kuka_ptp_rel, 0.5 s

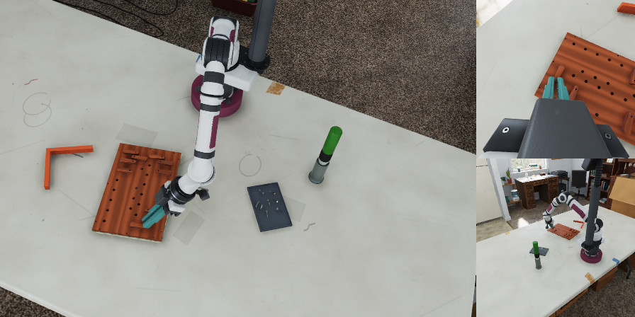R joints -17 54 87 -69 46 104, 527 21 47, 36 -45 -81, -81 -59 -3, 6. Camera 1062 356 1255, -56 -13 -82, -37 92 11

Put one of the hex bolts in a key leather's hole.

PTP_REL {A1 0.00, A2 0.45, A3 -0.05, A4 -0.33, A5 -0.25, A6 0.60}
GRIP(0.0)
